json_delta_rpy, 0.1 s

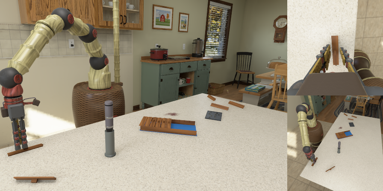R 382 -590 43, 0 -1 -100, -100 2 0, 34. Base. Camera 1303 -709 474, -72 64 -27, 66 75 2

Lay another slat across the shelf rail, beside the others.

{"arm": {"position": {"x": 0.1, "y": 2.6, "z": -0.2}, "grip": 0.16}}
